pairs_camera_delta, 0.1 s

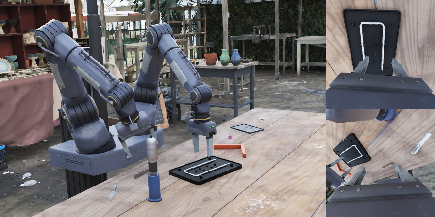R -74 135 1490, 28 80 53, -89 42 -16, 92. L 153 165 1643, 6 98 21, -59 -14 80, 67. Base. Camera 583, -6 -98 -21

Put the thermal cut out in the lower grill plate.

R: position x=+0 y=+0 z=+0 | L: position x=+20 y=-15 z=+46 rotation rx=+0.2 ry=+2.9 rz=+0.6 grip=-40
